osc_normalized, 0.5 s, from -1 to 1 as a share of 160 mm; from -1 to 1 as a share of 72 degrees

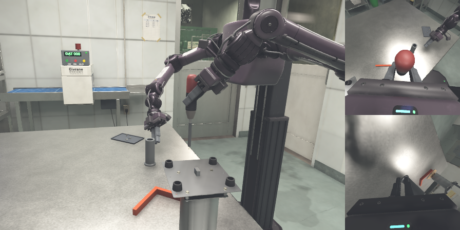R 478 3 59, 7 71 -70, -54 62 58, 9. L 442 329 311, 47 -50 -73, -72 -69 0, 33. Base. Camera 687 990 447, -27 -93 -25, -96 27 3

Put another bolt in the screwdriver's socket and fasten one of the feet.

[0.177, -0.358, -0.001, -0.112, 0.276, -0.338, 0.82, 0.027, 0.683, 0.251, 0.003, 0.001, 0.201, 0.99, 0.000, 0.000, 0.000]
